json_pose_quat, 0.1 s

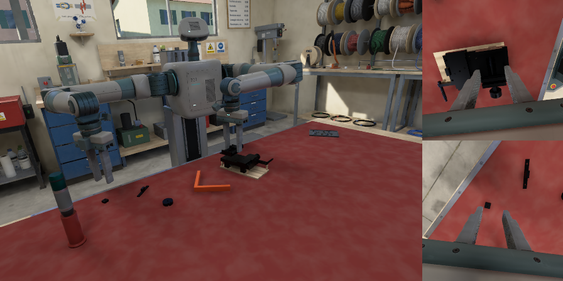R 413 -615 95, 0 1 -100, 85 53 0, 43. L 487 -101 83, 0 0 -100, -97 -24 0, 51. Base. Camera 1245 -705 481, -79 51 -35, 57 82 -7
{"right": {"position": [0.413, -0.615, 0.095], "rotation": [0.003, -0.483, -0.876, -0.004], "gripper": 0.043}, "left": {"position": [0.487, -0.101, 0.083], "rotation": [0.001, -0.787, 0.617, 0.000], "gripper": 0.051}, "base": [0.000, 0.000, 0.000]}

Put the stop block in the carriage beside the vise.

{"right": {"position": [0.405, -0.635, 0.063], "rotation": [0.001, -0.532, -0.847, 0.001]}, "left": {"position": [0.487, -0.101, 0.085], "gripper": 0.040}}
